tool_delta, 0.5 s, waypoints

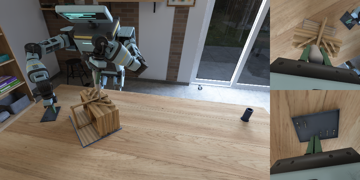R -568 675 774, 0 100 0, -24 0 97, 2. L -219 395 712, -20 97 -16, -61 1 80, 33. Base. Camera 1468, 0 54 84, 100 0 0

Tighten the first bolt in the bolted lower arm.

R500499500501500498502 L499500505499500500467 B500500500
